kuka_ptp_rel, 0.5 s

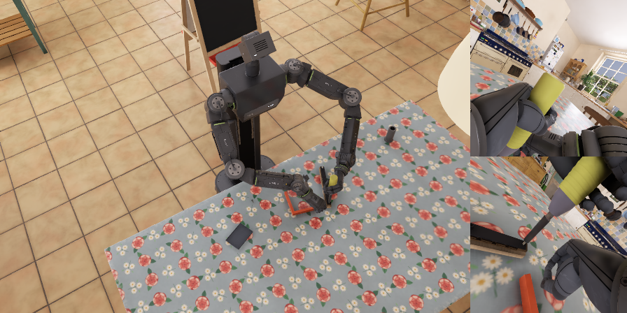R joints 53 15 -75 72 28 -43 38, 600 32 797, 12 7 -99, 86 49 14, 0, tips 14 34 90, 16 42 91, 5 38 53, -9 36 47, -19 35 43. L joints 71 41 -106 79 49 29 104, 589 54 947, -8 -98 -19, -99 11 -13, 0, tips 14 -36 101, 18 -40 104, 5 -36 101, -10 -38 103, -23 -39 90. Torso joints 734. Base. Camera 1294 -691 2513, -55 25 -80, 49 87 -6

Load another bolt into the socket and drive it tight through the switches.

R: PTP_REL {A1 -0.01, A2 0.07, A3 0.01, A4 0.17, A5 -0.06, A6 -0.07, A7 0.07}
R: GRIP(0.3)
L: PTP_REL {A1 0.09, A2 0.16, A3 -0.02, A4 0.17, A5 -0.03, A6 -0.03, A7 0.03}
